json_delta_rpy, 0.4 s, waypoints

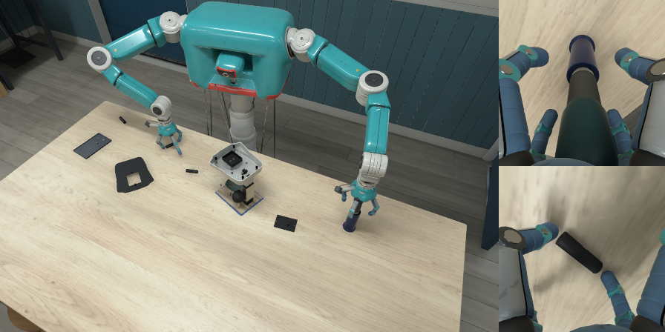R 273 -261 16, 1 1 -100, -80 59 0, 64, tips 0 -38 123, 96 0 109, 0 39 123, -94 0 110. L 485 580 139, -1 0 -100, -34 -94 0, 83, tips 0 48 123, 49 0 123, 0 -48 123, -49 0 123. Base. Camera 1230 432 1079, -64 -21 -74, -30 96 -1

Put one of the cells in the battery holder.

{"right": {"position": {"x": 0.3, "y": 0.2, "z": 0.1}, "grip": 0.32, "thumb": {"thumb_x": 0.0, "thumb_y": 12.9, "thumb_z": -2.0}, "index": {"index_x": -3.5, "index_y": 0.0, "index_z": 3.0}, "middle": {"middle_x": 0.0, "middle_y": -16.3, "middle_z": -3.0}, "ring": {"ring_x": 0.7, "ring_y": 0.0, "ring_z": 0.6}}, "left": {"position": {"x": -1.0, "y": -0.1, "z": -3.4}, "rotation": {"roll": 0.0, "pitch": 0.3, "yaw": 0.0}, "thumb": {"thumb_x": 0.0, "thumb_y": 0.7, "thumb_z": -0.1}, "index": {"index_x": -0.2, "index_y": 0.0, "index_z": -0.3}, "middle": {"middle_x": 0.0, "middle_y": -0.7, "middle_z": -0.1}, "ring": {"ring_x": -0.4, "ring_y": 0.0, "ring_z": 0.0}}}
